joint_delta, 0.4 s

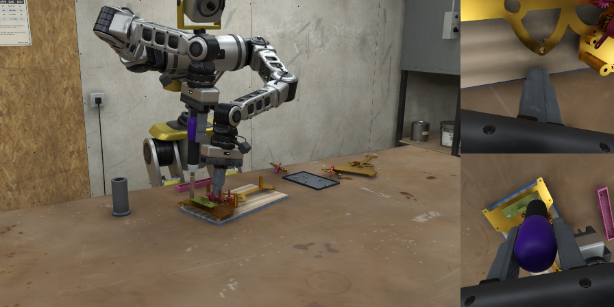R joints 113 32 -122 74 -66 84 122, 522 -237 198, -9 -8 -99, -100 -4 9, 34. L joints 71 -10 -92 58 -105 69 69, 455 -148 19, 7 -20 -98, -1 -98 20, 0. Torso joints 372. Base. Camera 1568 -701 450, -85 46 -25, 47 88 -1

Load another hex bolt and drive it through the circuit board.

R491490504471511513482466 L489496495483499493489500 B500500500
